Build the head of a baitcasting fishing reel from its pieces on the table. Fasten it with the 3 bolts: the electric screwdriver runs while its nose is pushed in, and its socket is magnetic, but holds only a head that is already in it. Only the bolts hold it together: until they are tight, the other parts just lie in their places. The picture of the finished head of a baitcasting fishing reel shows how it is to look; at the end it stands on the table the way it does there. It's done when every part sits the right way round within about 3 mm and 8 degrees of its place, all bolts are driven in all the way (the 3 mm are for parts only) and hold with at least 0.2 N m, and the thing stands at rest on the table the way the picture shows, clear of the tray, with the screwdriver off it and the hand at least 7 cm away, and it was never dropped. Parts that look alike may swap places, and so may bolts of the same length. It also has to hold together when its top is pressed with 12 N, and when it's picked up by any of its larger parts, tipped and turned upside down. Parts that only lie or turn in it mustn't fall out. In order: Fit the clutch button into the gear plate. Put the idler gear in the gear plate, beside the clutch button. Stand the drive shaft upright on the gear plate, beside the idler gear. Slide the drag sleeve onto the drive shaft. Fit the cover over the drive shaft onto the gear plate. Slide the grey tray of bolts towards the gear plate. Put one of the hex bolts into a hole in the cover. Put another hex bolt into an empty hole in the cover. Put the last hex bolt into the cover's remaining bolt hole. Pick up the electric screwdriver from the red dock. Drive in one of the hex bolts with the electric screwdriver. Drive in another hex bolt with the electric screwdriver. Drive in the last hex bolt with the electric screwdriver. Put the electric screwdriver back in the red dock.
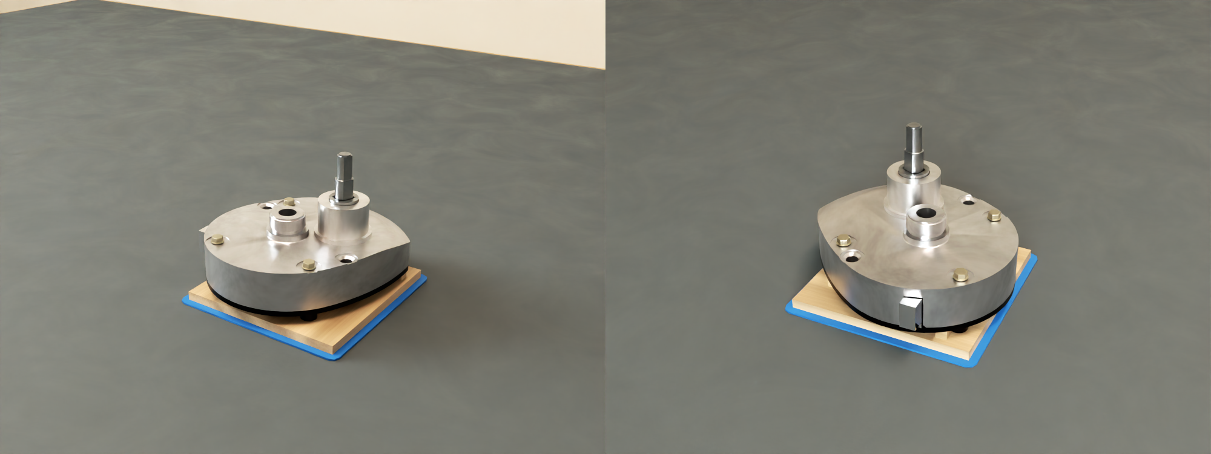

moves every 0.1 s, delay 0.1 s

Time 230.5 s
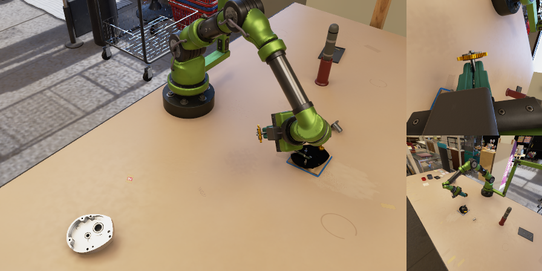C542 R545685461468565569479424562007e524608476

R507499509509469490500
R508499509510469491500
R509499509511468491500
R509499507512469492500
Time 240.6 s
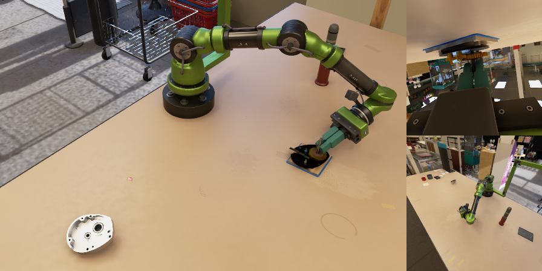C542 R582699460421542455549499413007e561638502

hold
R499500500
R499500499
R500500499
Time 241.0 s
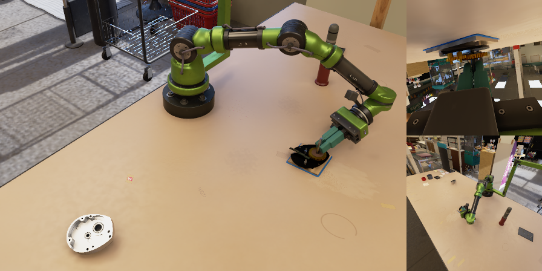C542 R582699460421542455549499413007e561638502

R501500499
hold
R501500500
hold
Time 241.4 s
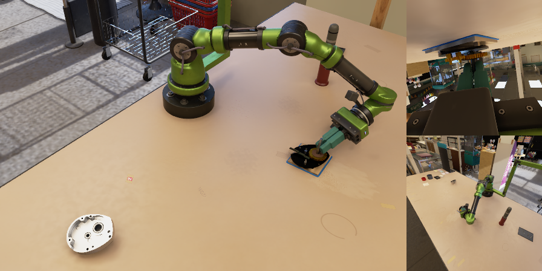C542 R582699460421542455549499413007e561638502

R501500501
hold
R500500501
hold
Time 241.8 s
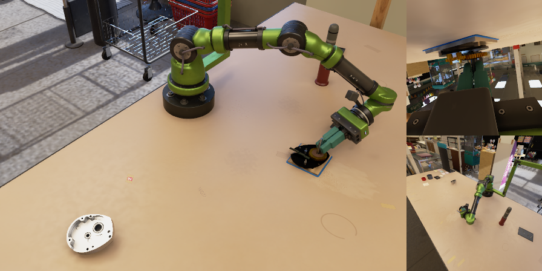C542 R582699460421541455549499413007e561638503

R500500500
R500501500
R500502500
hold
hold
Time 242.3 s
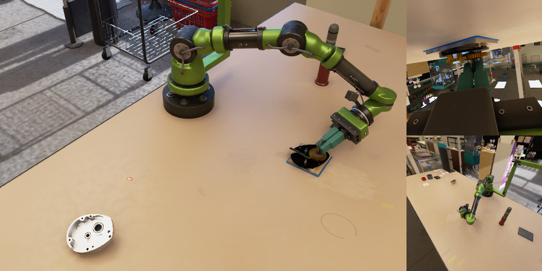C542 R582700460421542455549499413007e561638503

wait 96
R500500500500500500517
hold
hold
hold
hold
hold
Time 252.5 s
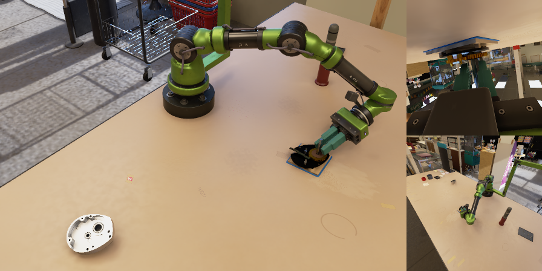C542 R582700460421542455549499413023e561638503

R503497502
R509492506501501499500
R513490511502505496500
R512493515504513491500
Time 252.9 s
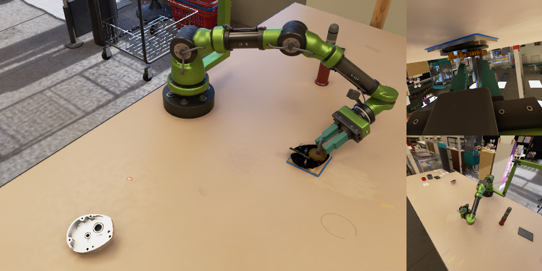C542 R584698461421542456548500412024e562639504

R511497518506520486500
R510499518506524483500
R509500519504525481526
R510501519502526480500e485480473
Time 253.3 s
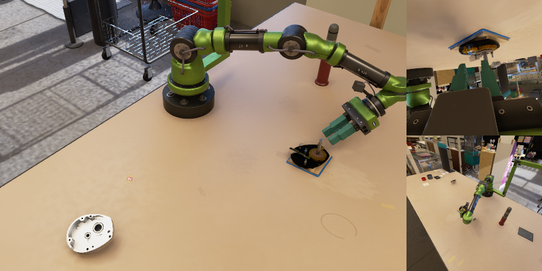C542 R589696468422560481523499403024e562641502

R511501518500526481500
R512500517498525481500
R513500517496525480500
R513499517495526480500
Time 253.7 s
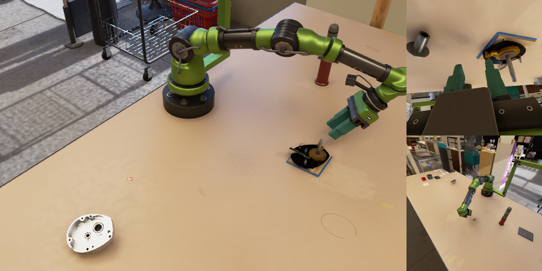C542 R593697476442581508484499401043e554631491

R513499517493527481500
R513499515491527482500e471472487
R513500513490526483500
R512500511489525485500
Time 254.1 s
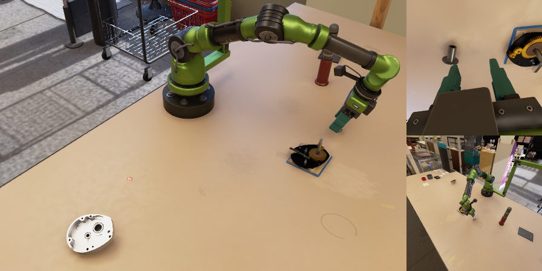C542 R599697484473595516447499415050e541617483

R511501510489522487500
R509501509490519490500
R507504507492515493500
R505509505495509496500
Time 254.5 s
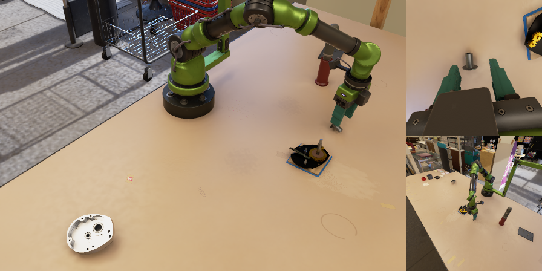C542 R604697489496600505422500437050e535608486

R503510504497504498500
R501506502
R501502500
hold
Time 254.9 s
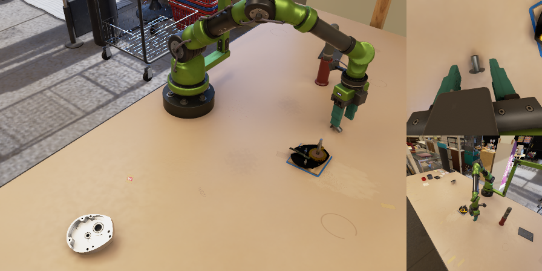C542 R605700491500600500417500444050e536607488

R500500500
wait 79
R500500500500500500482
R500505500
R499512499
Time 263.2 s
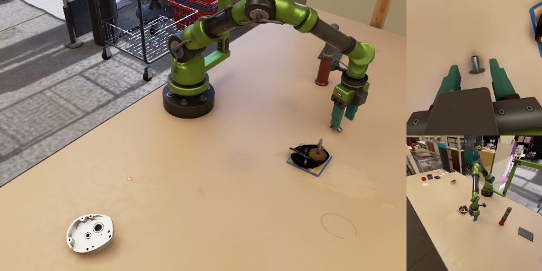C542 R605700491500600500417500444050e536607488

R499517499500501500500
R499518500
R499515500
R500511500
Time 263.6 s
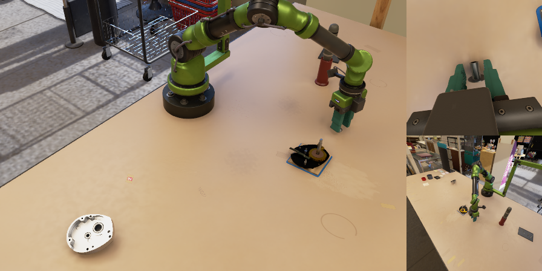C542 R605707490500600500416500445032e538610487

R500506500
R500502500
hold
R500500500500500500468
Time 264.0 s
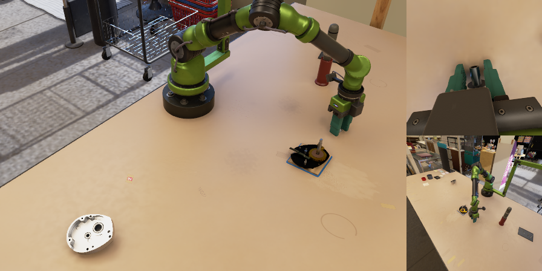C542 R605710490500600500417500445032e539611487

hold
hold
hold
hold
hold
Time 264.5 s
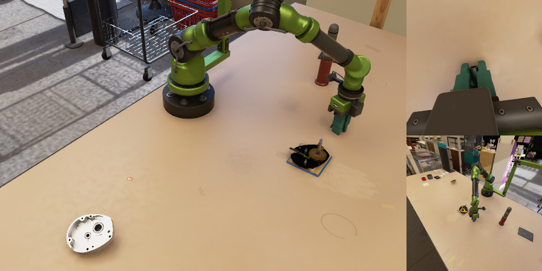C542 R605710490500600500417500445014e539611487

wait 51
R500492500
R500482500500501500500e494494500
R500483502500508500500
R499492506500517500500
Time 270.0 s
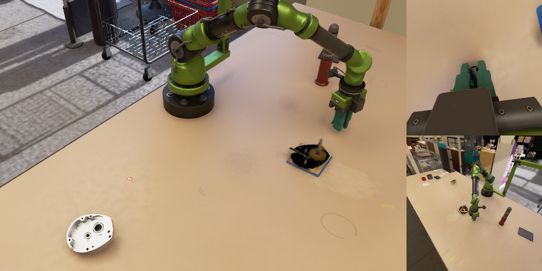C542 R605705490500600500415500447014e538610487

R499504507500517500500
R499513503500510500500
R500512501500504500500
hold
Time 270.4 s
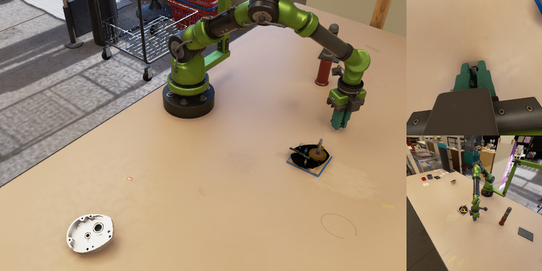C542 R604708492500600500406500465014e538609489

hold
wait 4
R500501500
R500502500
R500502500
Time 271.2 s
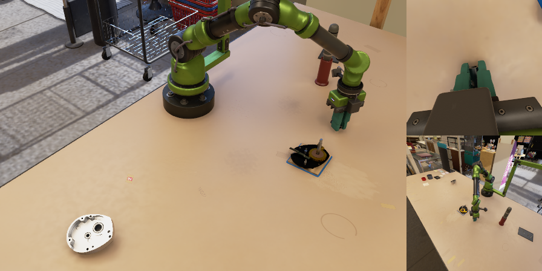C542 R605708492500600500406500465014e539609488

R500502500
R500502500
R500502500
R500502500
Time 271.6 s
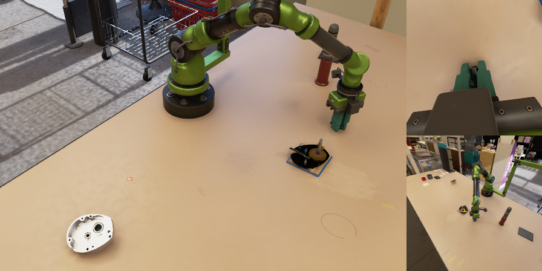C542 R605709492500600500406500465014e539610488

R500502500
R500502500
hold
R500502500
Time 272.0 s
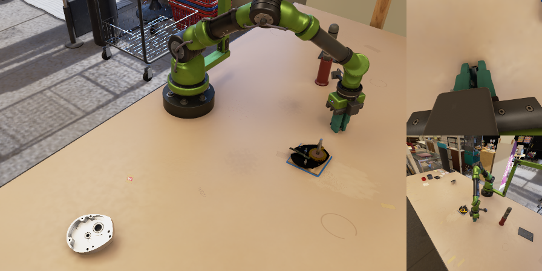C542 R605710492500600500406500465014e539610488

hold
R500500500
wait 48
R500500500500500500515
R500500500500500500514
hold
hold
hold
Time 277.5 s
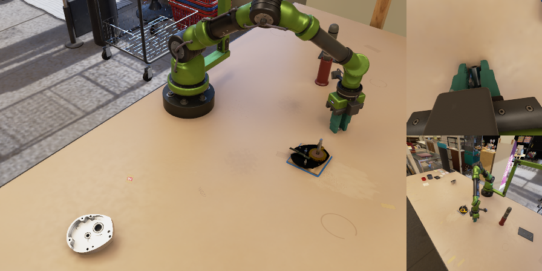C542 R605710492500600500406500465028e539610488

hold
R500497499500499500522
R501489497499497500500
R502483495498491499500
R502483495497481498500
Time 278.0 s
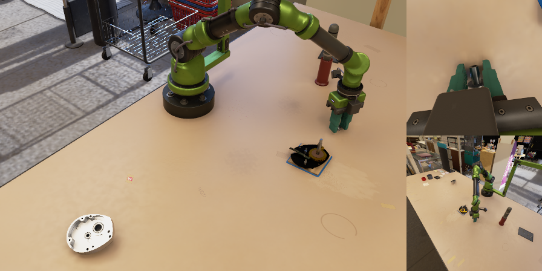C542 R605708492500600499407500463028e539609489

R502486496496473498500
R502487498496467497500
R501488499497463497500
R501488500499462499500
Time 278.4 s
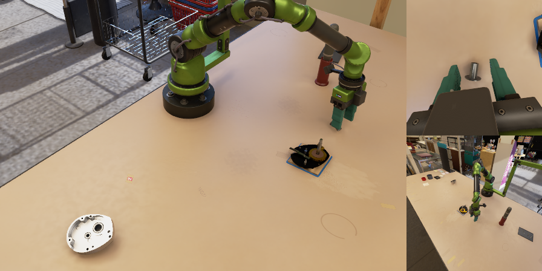C542 R606701490505600495428500431050e535606489

R501487500500463501500e492501490
R500487500500463502500
R500487500500462503500
R500487500500462504500
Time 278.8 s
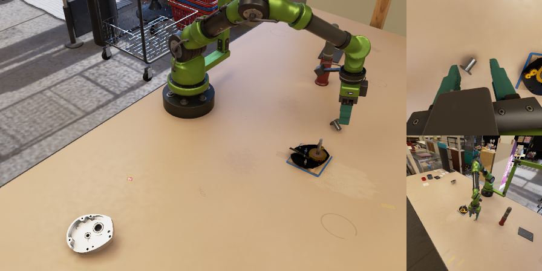C542 R606695490507600498477499403050e531605485

R499487500500463503500
R500488500500462501500e496503493
R501488499501462499500
R501488499503463496500
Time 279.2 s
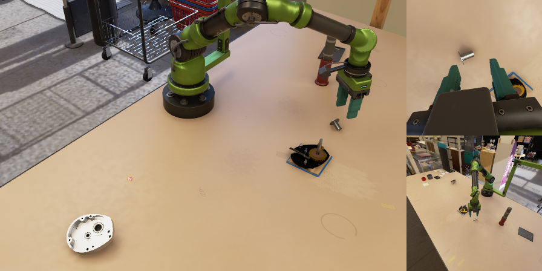C542 R606690490504600501534499406050e531606483

R502491500505464494500
R502500501508466492500
R502508502511467492500
R501510503513468492500e495528473
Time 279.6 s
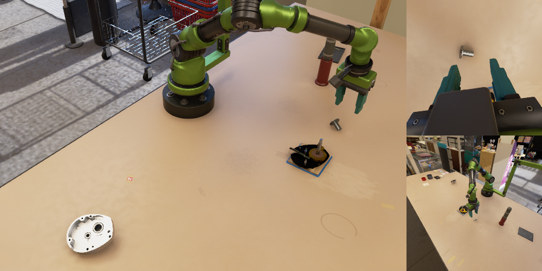C542 R607687490509599512578500438050e526609477

R500509504515470493500
R499509503516470495500
R498509503516470497500
R497509504516471498500
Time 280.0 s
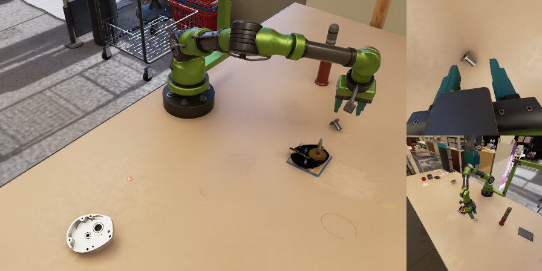C542 R607691491507592538598500480050e526622467

R496509503514472500500
R496509501510475501500
R497510500507479501500
R498513500504487501500
